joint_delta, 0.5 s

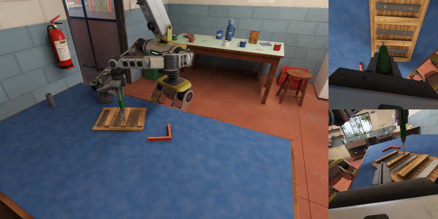R joints 36 48 -54 79 -31 76 -103, 408 -129 96, -17 98 -5, 99 17 0, 2. L joints 105 25 -102 84 -76 86 1, 491 102 198, 0 1 -100, -83 -56 -1, 28. Torso joints 358. Base. Camera 977 959 734, -59 -60 -55, -71 70 -1

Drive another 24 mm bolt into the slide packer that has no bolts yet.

R501499500499500501500498 L496501498502497494501472
